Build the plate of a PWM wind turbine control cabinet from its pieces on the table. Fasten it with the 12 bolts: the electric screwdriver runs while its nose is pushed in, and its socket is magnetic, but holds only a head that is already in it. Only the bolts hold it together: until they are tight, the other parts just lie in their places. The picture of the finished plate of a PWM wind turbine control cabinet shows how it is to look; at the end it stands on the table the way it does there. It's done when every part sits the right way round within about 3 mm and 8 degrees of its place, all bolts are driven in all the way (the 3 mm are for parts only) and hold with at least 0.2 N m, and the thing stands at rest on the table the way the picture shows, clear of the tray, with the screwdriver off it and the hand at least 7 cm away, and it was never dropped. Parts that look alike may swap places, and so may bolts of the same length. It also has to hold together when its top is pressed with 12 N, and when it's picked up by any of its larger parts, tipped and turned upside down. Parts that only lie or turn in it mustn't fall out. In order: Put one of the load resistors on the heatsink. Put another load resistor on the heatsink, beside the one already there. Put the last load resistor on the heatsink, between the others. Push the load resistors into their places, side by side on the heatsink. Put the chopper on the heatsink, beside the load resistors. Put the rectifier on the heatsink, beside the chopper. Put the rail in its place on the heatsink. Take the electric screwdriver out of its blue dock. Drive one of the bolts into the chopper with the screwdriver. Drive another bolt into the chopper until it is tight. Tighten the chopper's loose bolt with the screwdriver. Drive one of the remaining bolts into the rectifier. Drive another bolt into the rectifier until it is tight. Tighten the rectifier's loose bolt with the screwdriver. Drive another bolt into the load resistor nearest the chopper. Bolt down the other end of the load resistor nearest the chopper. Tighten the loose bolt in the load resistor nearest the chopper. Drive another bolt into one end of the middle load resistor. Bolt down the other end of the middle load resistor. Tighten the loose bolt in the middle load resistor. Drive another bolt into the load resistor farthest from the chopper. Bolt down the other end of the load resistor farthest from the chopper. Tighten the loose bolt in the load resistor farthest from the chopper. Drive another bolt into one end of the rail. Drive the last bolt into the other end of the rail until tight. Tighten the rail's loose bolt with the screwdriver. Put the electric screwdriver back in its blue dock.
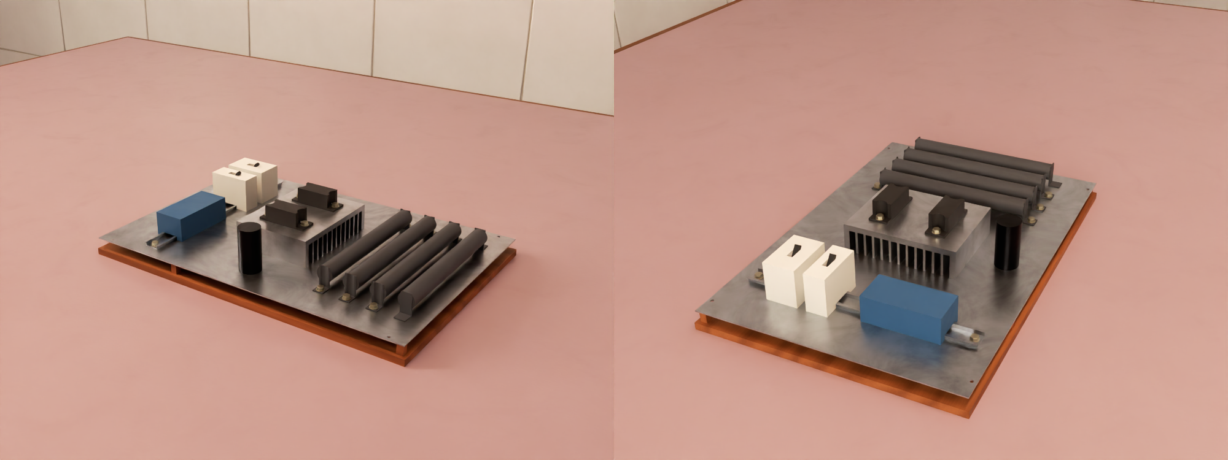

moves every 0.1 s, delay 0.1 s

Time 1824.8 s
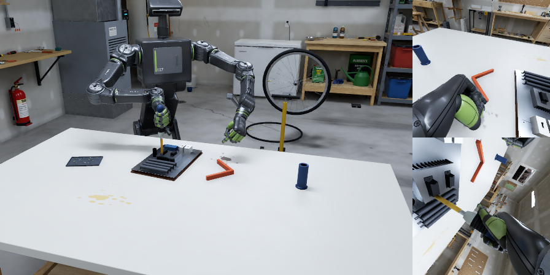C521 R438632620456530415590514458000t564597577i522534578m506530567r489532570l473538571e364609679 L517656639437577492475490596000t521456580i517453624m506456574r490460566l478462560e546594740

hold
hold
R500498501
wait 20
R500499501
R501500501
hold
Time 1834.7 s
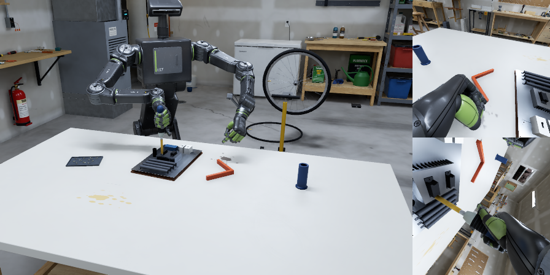C521 R438633620456530415590514458000t564597577i521533578m506530567r489532570l473538571e364609679 L517656639437577492475490596000t521456580i517453624m506456574r490460566l478462560e546594740

R499499500
hold
R500498500
R500498501
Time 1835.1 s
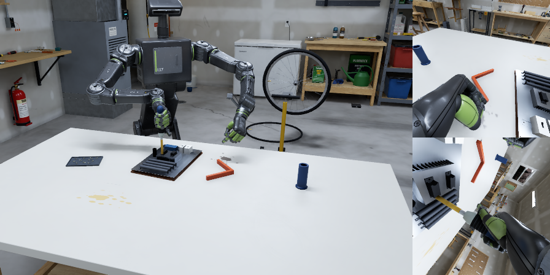C521 R438633620456530416590514458000t564597577i521533578m506530567r489532570l473538571e364610679 L517656639437577492475490596000t521456580i517453624m506456574r490460566l478462560e546594740

hold
R500498502
R500499502
R499499502
hold
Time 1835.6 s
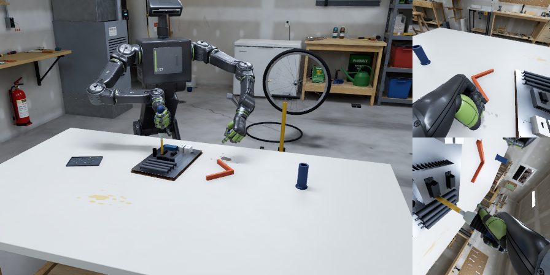C521 R439633620456530415590514458000t564597577i521533578m506530567r489532570l473538571e364610679 L517656639437577492475490596000t521456580i517453624m506456574r490460566l478462560e546594740

hold
R499499501
R499499500
hold
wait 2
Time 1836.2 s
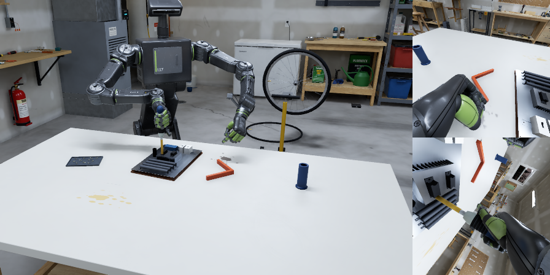C521 R438633620456530416590514458000t564597577i521533578m506530567r489532570l473538571e364610679 L517656639437577492475490596000t521456580i517453624m506456574r490460566l478462560e546594740

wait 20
R499500501
R499501501
R499502501m500502495
R499503500
R499504500
hold
R499503501
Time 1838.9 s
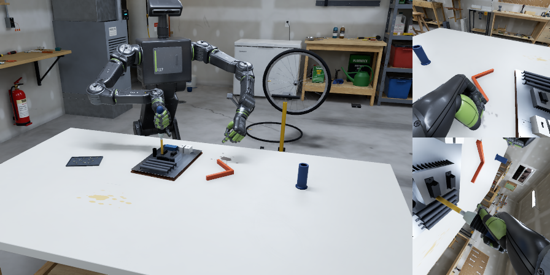C521 R438634620456531416590513458000t564597577i521533577m506530567r489532569l473538571e364610679 L517656639437577492475490596000t521456580i517453624m506456574r490460566l478462560e546594740

R499503501
hold
hold
hold
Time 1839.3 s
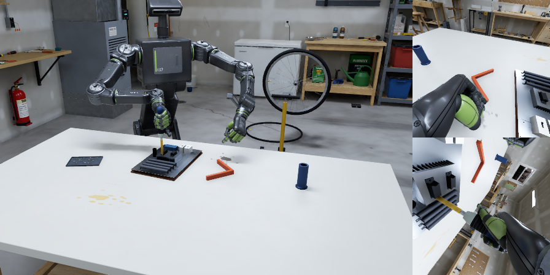C521 R438634620456531416590513458000t564597577i521533577m506530567r489532569l473538570e364610679 L517656639437577492475490596000t521456580i517453624m506456574r490460566l478462560e546594740

hold
hold
hold
hold
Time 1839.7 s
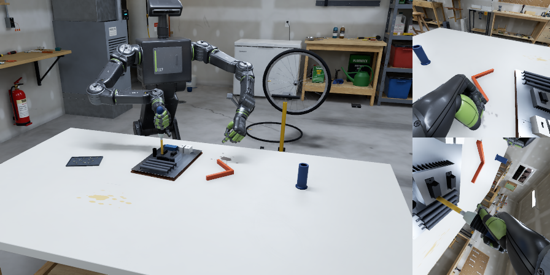C521 R438634620456531416590513458000t564597577i521533577m506530567r489532569l473538570e364610679 L517656639437577492475490596000t521456580i517453624m506456574r490460566l478462560e546594740

hold
hold
hold
hold
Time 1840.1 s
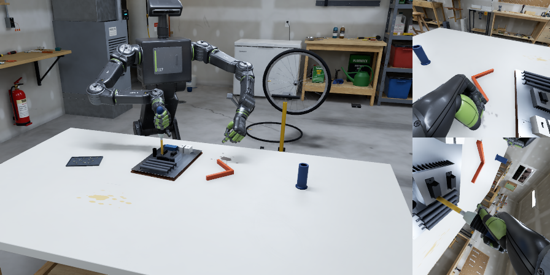C521 R438634620456531416590513458000t564597577i521533577m506530567r489532569l473538570e364610679 L517656639437577492475490596000t521456580i517453624m506456574r490460566l478462560e546594740

hold
hold
hold
hold
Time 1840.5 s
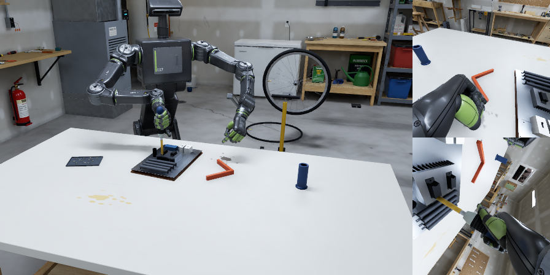C521 R438634620456531416590513458000t564597577i521533577m506530567r489532569l473538570e364610679 L517656639437577492475490596000t521456580i517453624m506456574r490460566l478462560e546594740

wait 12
R499499501
R500497502
R500496503
R500495503
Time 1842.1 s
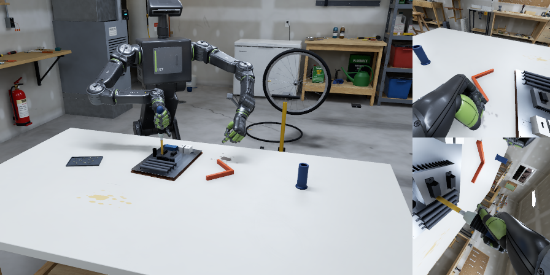C521 R438634620456531416590514458000t564598577i521533578m506530567r489532569l473538570e364610679 L517656639437577492475489596000t521456580i517453624m506456574r490460566l478462560e546594740

R500494502
R500490502
R499485502e501491495
R499484501
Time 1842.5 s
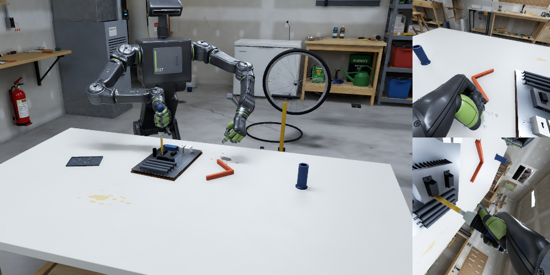C521 R438631620456530415590514458000t564597577i521533578m506530567r489532569l473538570e364610679 L517656639437577492475490596000t521456580i517453624m506456574r490460566l478462560e546594740

R500490500
R500495500
hold
hold
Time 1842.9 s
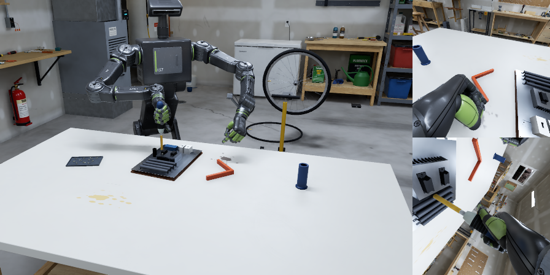C521 R438628620456530415590514458000t564597577i521533578m506530567r489532569l473538570e364607677 L517656639437577492475490596000t521456580i517453624m506456574r490460566l478462560e546594740

hold
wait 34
R501495502
R503489504500501500500
R507486509500503500500
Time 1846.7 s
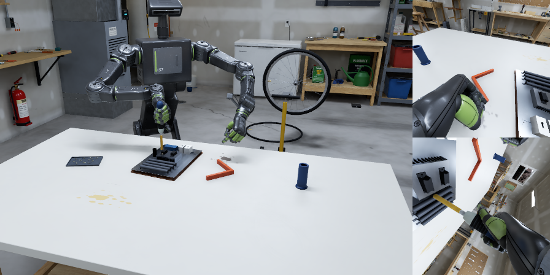C521 R438628620456530415590514458000t564597577i521533578m506530567r489532569l473538570e364607677 L517656639437577492475490596000t521456580i517453624m506456574r490460566l478462560e546594740

R512488514501506500500
R514492515501507500500
R513496514500506500500
R509499510500504499500
